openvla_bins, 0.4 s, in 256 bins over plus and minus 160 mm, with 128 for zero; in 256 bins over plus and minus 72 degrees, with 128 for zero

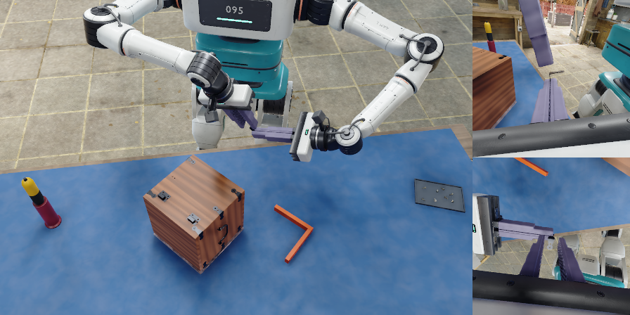R 31 -94 1130, 39 39 83, -88 -10 46, 26. L 59 -70 1171, -88 -10 46, 30 -88 38, 0. Base. Camera 1091, 1 -63 -78

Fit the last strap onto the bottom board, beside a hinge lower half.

132 130 136 128 128 128 52 128 128 128 128 128 128 0 128 128 128
